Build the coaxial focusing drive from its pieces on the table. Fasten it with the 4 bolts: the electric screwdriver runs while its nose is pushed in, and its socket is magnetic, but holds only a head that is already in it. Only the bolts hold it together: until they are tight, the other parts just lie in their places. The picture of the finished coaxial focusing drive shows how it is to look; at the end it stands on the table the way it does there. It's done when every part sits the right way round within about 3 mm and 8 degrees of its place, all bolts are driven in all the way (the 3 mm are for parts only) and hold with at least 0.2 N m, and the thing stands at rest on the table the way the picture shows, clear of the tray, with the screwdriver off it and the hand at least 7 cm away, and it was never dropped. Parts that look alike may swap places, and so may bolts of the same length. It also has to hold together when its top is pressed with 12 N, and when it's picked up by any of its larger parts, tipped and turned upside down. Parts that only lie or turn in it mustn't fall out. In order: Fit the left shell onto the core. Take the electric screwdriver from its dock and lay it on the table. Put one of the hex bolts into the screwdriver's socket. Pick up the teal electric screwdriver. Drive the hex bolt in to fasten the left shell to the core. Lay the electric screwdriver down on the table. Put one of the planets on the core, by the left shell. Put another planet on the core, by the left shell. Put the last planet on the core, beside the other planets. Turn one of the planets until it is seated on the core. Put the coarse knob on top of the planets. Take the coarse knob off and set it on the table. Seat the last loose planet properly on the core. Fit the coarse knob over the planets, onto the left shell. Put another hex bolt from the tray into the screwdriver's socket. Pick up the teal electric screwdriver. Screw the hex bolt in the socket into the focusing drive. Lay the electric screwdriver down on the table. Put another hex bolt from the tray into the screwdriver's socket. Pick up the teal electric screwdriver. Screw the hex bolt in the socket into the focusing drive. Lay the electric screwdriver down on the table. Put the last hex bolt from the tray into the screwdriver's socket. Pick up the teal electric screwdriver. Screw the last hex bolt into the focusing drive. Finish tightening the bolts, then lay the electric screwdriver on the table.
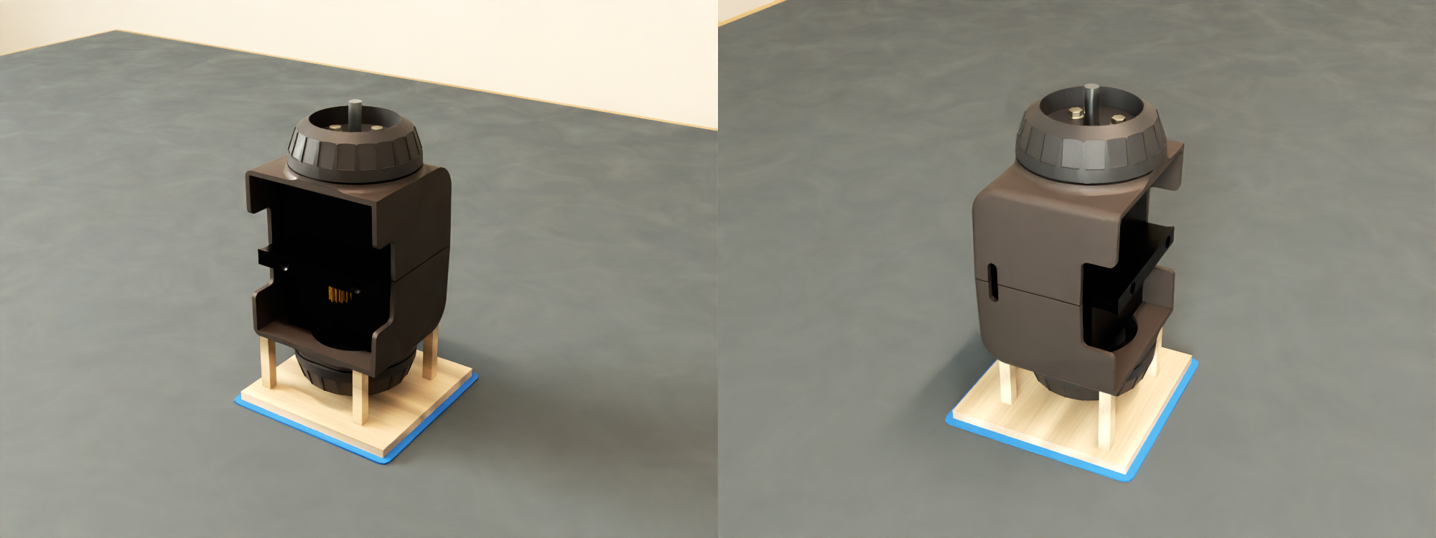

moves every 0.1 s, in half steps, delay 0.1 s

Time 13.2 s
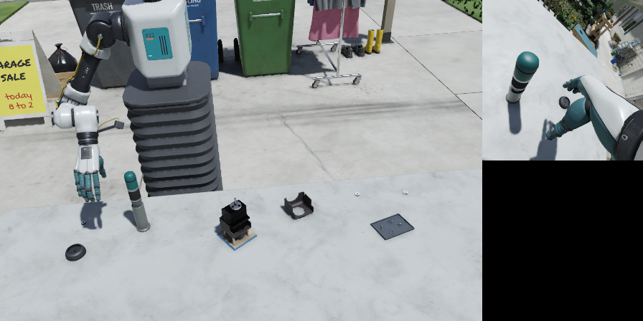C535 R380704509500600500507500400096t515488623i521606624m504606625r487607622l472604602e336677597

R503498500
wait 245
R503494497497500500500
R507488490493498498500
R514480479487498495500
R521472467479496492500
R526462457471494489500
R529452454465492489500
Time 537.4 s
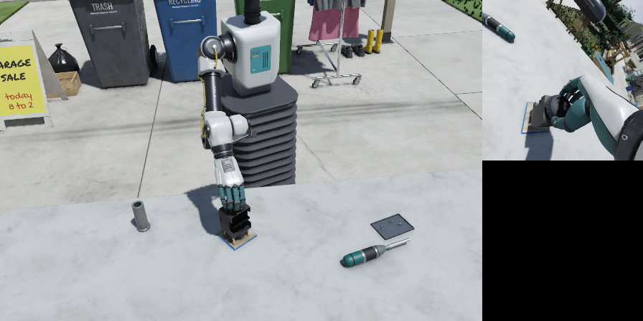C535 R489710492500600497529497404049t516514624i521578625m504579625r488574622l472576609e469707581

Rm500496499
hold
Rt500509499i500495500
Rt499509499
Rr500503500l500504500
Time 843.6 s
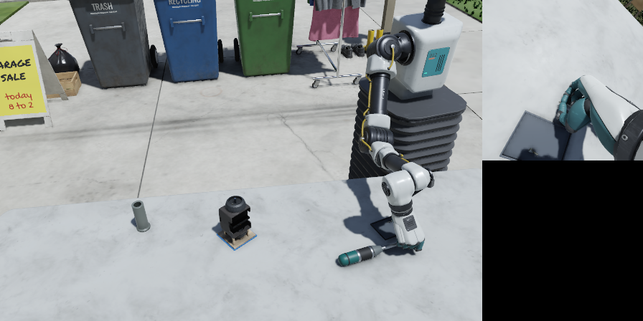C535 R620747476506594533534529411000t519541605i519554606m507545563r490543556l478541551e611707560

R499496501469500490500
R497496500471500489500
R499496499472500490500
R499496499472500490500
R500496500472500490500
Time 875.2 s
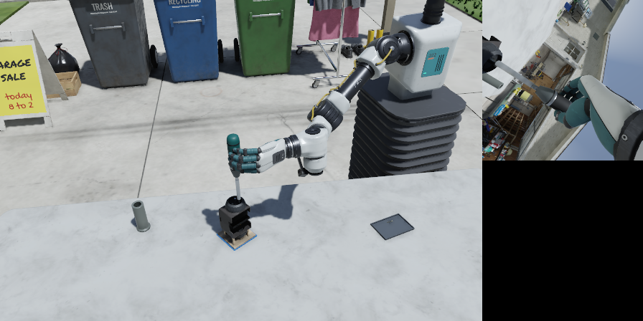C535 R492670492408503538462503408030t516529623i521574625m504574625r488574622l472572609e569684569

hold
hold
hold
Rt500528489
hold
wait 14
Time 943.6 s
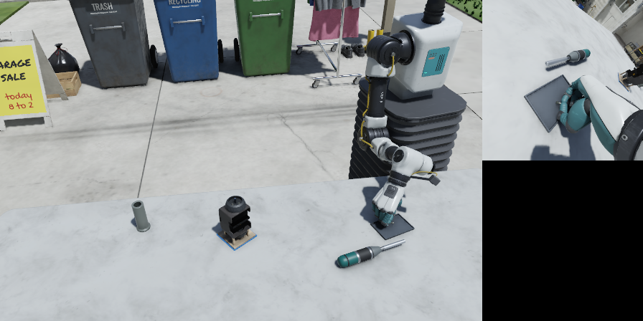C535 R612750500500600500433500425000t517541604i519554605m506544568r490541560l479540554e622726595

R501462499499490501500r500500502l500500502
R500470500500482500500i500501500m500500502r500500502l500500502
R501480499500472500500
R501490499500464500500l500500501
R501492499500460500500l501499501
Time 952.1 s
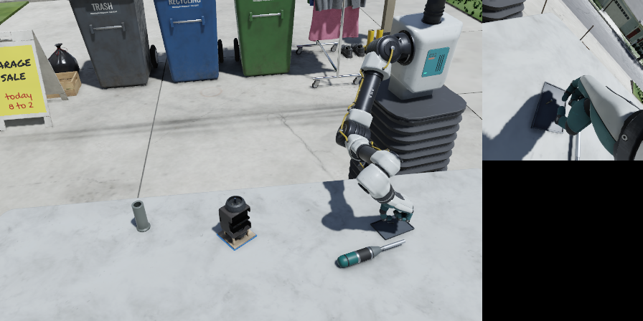C535 R613740494500600500599500517004t517533607i518561608m507543574r490540566l479539559e593703564

R501514516499496501500
R502528523499494501500
R503534524500494500500
R503534521500496500500
R501528513
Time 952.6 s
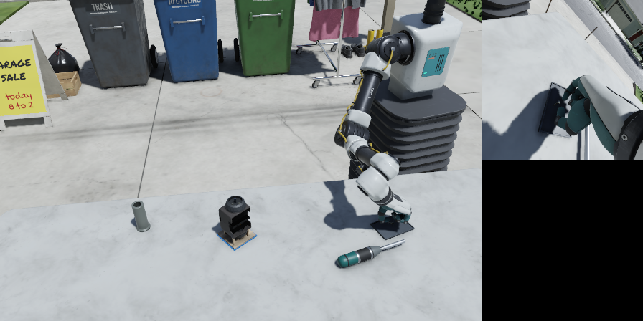C535 R614746497500600500598500520007t517531607i518563608m507543574r490540566l479539559e593705567

R501520507500498500500
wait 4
Ri499500500
hold
hold
R501498501
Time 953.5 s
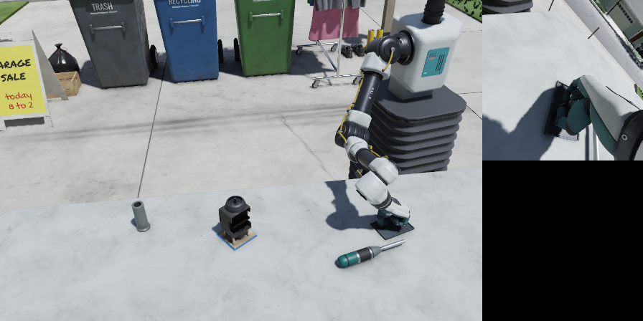C535 R614750498500600500598500521007t517531607i518562608m507543574r490540566l479539559e594706568

R501500501
R501502501
R501504501
Ri500500501
hold
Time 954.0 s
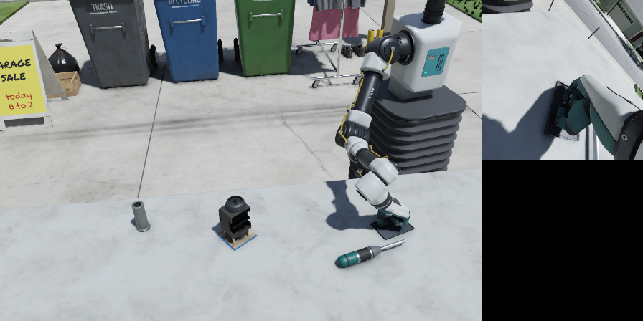C535 R614750498500600500598500521007t517531606i518562607m507543574r490540566l479539559e594706568

hold
hold
R500502503
hold
Ri499501501
Ri499501502
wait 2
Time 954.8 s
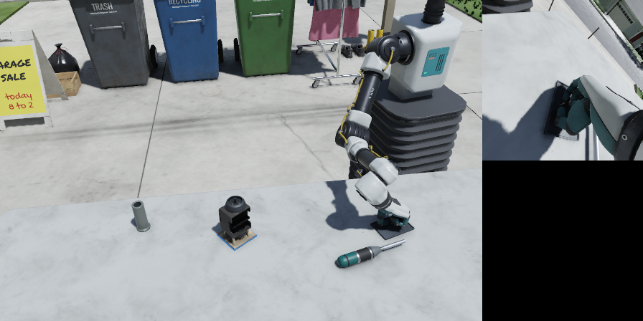C535 R614750498500600500598500521006t517531606i518562607m507543574r490540566l479539559e594706568

Rt500504500i500497501
Rt501505498i501496499m500500499r500500499
Rt501511495i502490496m500500497r500500497l500500498
Rt502514492i503487493
Rt501511495i502490495m500500497r500500497l501500497
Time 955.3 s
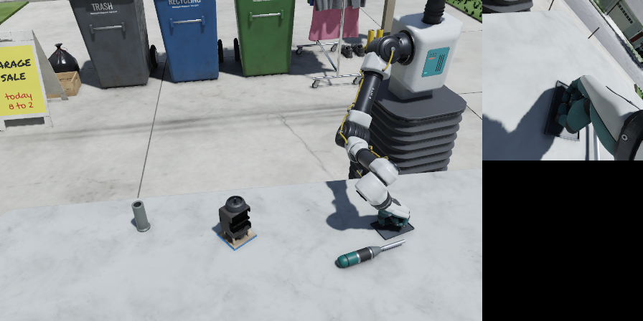C535 R613750498500600500598500521000t518539603i520555605m507543572r490540564l479539558e594706568

Rt500505499i500496499m500500497r500500497
Rt500503499i499497499m500500497r500500497l501501497
Rt500503498i499496498m500500497r500500497
Rt500504498m500500497r500500497l500500498
Rt501508495i501492495m500500497l500500498
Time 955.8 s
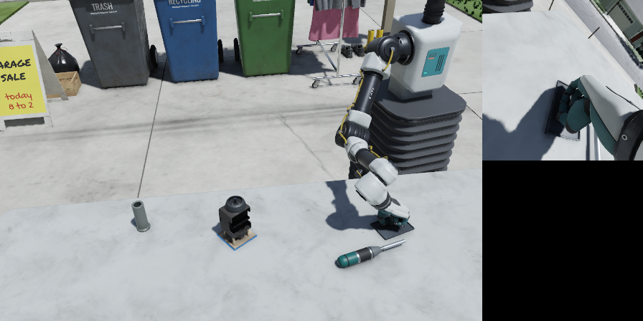C535 R613750498500600500598500521000t518541603i519554605m507543568r490540560l480540554e594707568

Rm500500497r500501497
Rt501511495i502489495m500500497l500501498
Rm500501498
Rr499501499
Rt502512493i502489493m500501499l500501499
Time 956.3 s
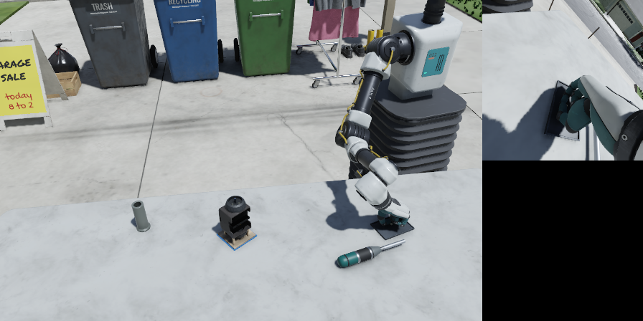C535 R613750498500600500598500521000t518541604i520554606m507544564r491541557l479541551e594706568

Rr499501499
Rr500502499
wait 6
R501496501
R501482501
R500466500500504503500
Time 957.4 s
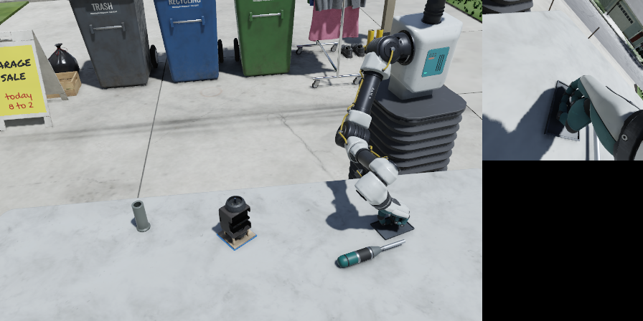C535 R613750498500600500598500521000t518541604i519554606m507545563r490543556l478541551e594706568

R499456496501510504500
R499458493503518506500
R499464487502526509500
R499468482505532512500
R498472480507536513500
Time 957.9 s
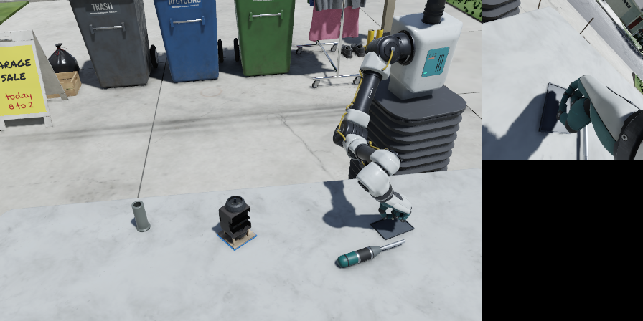C535 R613742496495600502600505508000t518541605i519554606m507545563r490543556l478541551e592705568

R499474479507538513500
R498476477505538514500
R498478477505538514500
R497482479506538516500
R497486479506540516500
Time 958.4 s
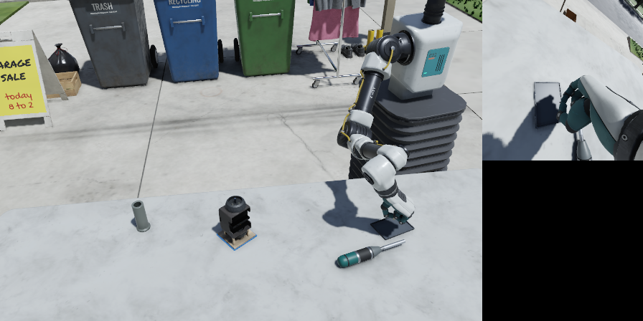C535 R611737491486598511596516478000t518541605i519554606m507545563r490543556l478541551e595704565

R497488479505540514500
R495490477505538514500
R497490479505538514500
R498492477506538516500
R498496477505538514500
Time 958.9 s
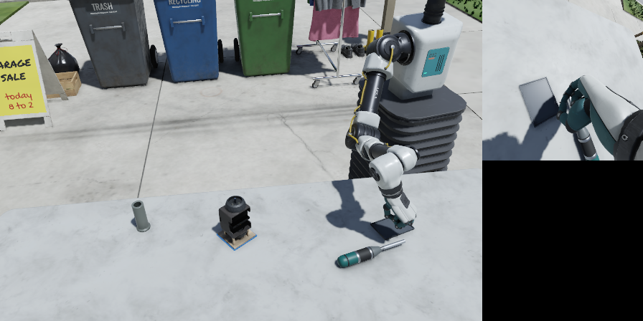C535 R610735485480595522581529450000t518541605i519554606m507545563r490543556l478541551e601704561

R497496476505538514500
R495498477505538514500
R495500480506538516500
R497504479506538516500
R497506479505538514500
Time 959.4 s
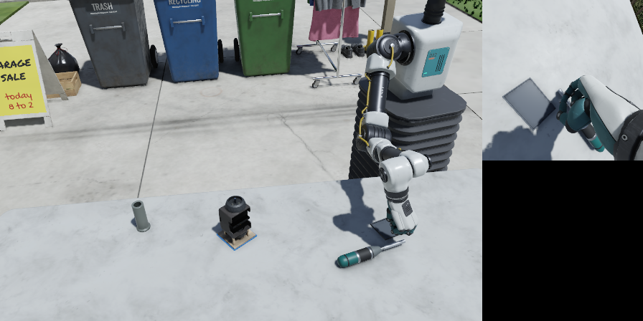C535 R609735480478591534558540429000t518541605i519554606m507545563r490543556l478541551e609702555

R495510477505538514500
R494512479505538514500
R495514480507534513500t501511493
R496510484505528512500
R499506487502520509500
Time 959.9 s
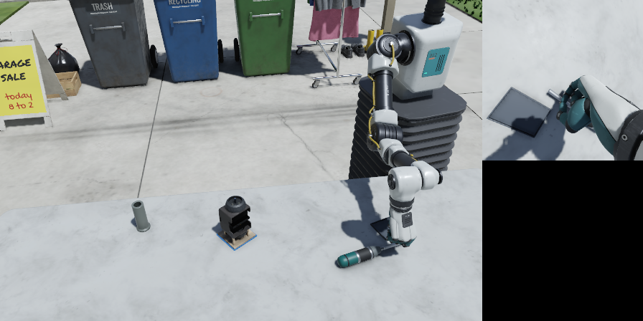C535 R607738474480587546529550418000t518541605i519554606m507545563r490543556l478541551e616697550

R500502494500512506500
R500500500
hold
hold
R501496501
hold
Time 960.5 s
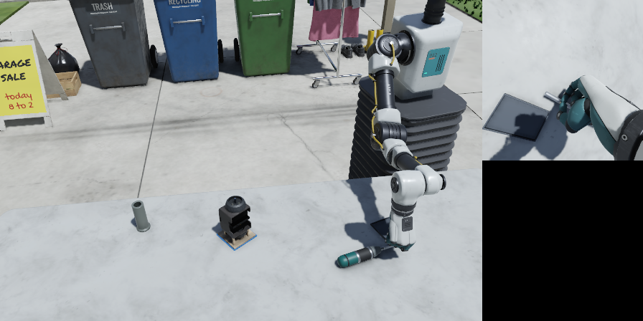C535 R607740473481586548522551417000t518541605i519554606m507545563r490543556l478541551e618695548

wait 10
R504496504
R515498508
R532502514500502500500
R552506521
R563506524
